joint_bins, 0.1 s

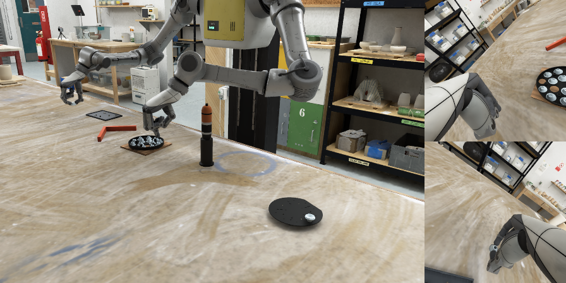R joints -3 49 -4 105 35 -57 23, 539 -531 64, 2 2 -100, 99 -11 2, 4, tips 17 36 122, 18 67 123, 7 47 73, -11 45 65. L joints 29 42 -47 113 28 -67 37, 609 162 104, 0 0 -100, -91 42 0, 0, tips 22 -48 87, 19 -51 134, 7 -48 80, -11 -43 71. Torso joints 782. Base. Camera 1237 966 457, -69 -63 -35, -68 74 1

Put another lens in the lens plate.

129 128 123 136 127 125 127 1 128 128 128 128 128 128 128 128 128 128 128 128 128 128 128 128 128 128 128 0 128 128 128 128 128 128 128 128 128 128 128 128 128 128 128 128
